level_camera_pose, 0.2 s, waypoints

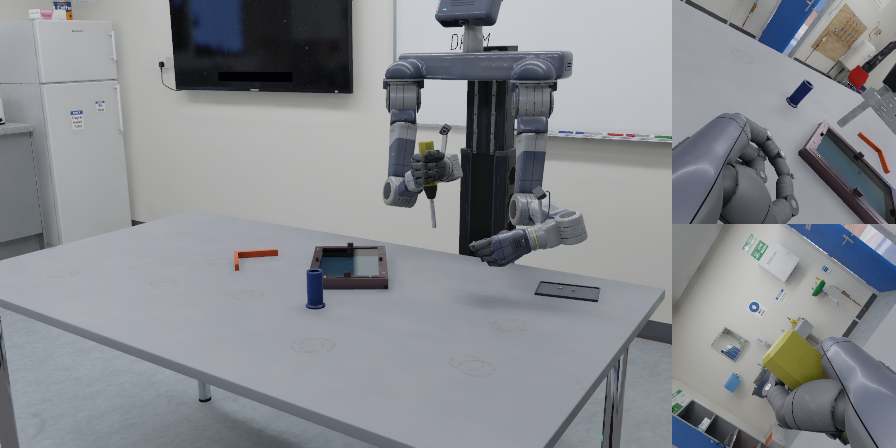R 235 264 1626, 23 -14 -96, -97 -7 -23, 0, tips 36 65 102, 20 35 71, 5 34 71, -9 29 68, -21 28 65. L 332 484 1665, -67 31 68, 69 -8 72, 0, tips 18 -39 106, 20 -51 108, 7 -45 63, -11 -42 56, -22 -42 51. Base. Camera 602, -1 24 97, 100 2 0
R559566657523486404403493477000t500500500i500500500m500500500r500500500l500500500 L583621666433531568569492572000t500500500i500500500m500500500r500500500l500500500 B500500500

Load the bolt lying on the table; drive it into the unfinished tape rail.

R559566657524486404403493477000t497509494i502510483m500512486r498514484l498512479 L572620667432505573573496568000t501496498i500504498r501500500l501501501
